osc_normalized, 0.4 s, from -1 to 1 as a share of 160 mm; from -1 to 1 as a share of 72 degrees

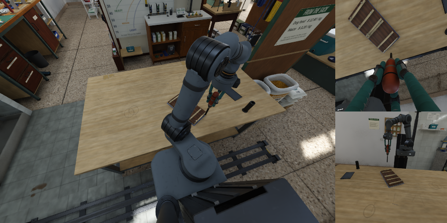R 345 -238 280, 0 0 -100, 42 -91 0, 35. Base. Camera 8 148 811, 54 -16 -83, -29 -96 0

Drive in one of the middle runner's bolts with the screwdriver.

[0.286, 0.030, 0.022, 0.000, 0.000, 0.000, 1.00, 0.000, 0.000, 0.000]
